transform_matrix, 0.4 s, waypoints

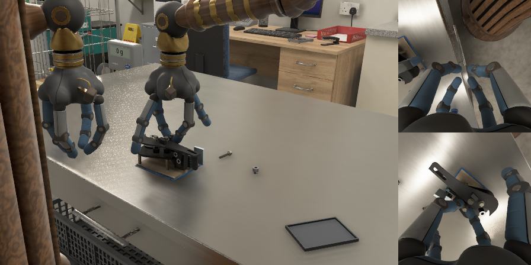R 562 -164 82, 1 2 -100, 58 82 2, 11, tips 0 -15 179, 115 0 177, 0 15 179, -127 0 173. L 404 16 108, 0 0 -100, -100 3 0, 29, tips 0 24 179, 24 0 179, 0 -24 179, -23 1 179. Base. Camera -404 -375 488, 92 14 -37, 15 -99 1
right matrix: -0.817 0.577 0.008 0.562 0.577 0.817 0.023 -0.164 0.006 0.023 -1.000 0.082; gripper: 0.011; thumb: 0.000 -0.015 0.179; index: 0.115 0.000 0.177; middle: 0.000 0.015 0.179; ring: -0.127 0.000 0.173
left matrix: -0.028 -1.000 -0.002 0.404 -1.000 0.028 0.002 0.016 -0.002 0.002 -1.000 0.108; gripper: 0.029; thumb: 0.000 0.024 0.179; index: 0.024 0.000 0.179; middle: 0.000 -0.024 0.179; ring: -0.023 0.001 0.179
base: 0.000 0.000 0.000

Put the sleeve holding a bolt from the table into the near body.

right matrix: -0.817 0.577 0.009 0.563 0.577 0.816 0.023 -0.163 0.006 0.024 -1.000 0.077; gripper: 0.000; thumb: 0.000 -0.009 0.175; index: 0.116 0.000 0.177; middle: 0.000 0.006 0.174; ring: -0.130 0.000 0.170
left gripper: 0.028; ring: -0.024 0.000 0.179
